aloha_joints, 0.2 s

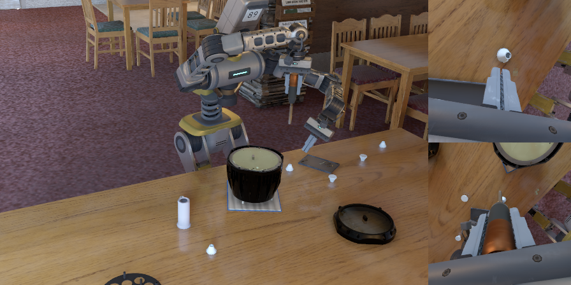R joints 129 12 -102 72 127 -99 109, 444 -31 385, 1 0 -100, -77 -64 -1, 31. L joints 63 45 -70 99 99 -79 -21, 414 113 94, -19 -48 -86, -90 -27 35, 2. Torso joints 361. Base. Camera 1605 -1303 991, -71 56 -44, 61 79 2
[1.108, 0.790, -1.218, 1.729, 1.731, -1.377, -0.364, 0.02, 2.251, 0.211, -1.784, 1.257, 2.215, -1.723, 1.908, 0.28, 0.361, 0.000, 0.000, 0.000]

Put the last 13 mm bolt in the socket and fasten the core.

[1.087, 0.779, -1.185, 1.705, 1.804, -1.340, -0.147, 0.00, 2.252, 0.211, -1.783, 1.256, 2.216, -1.725, 1.908, 0.00, 0.361, 0.000, 0.000, 0.000]
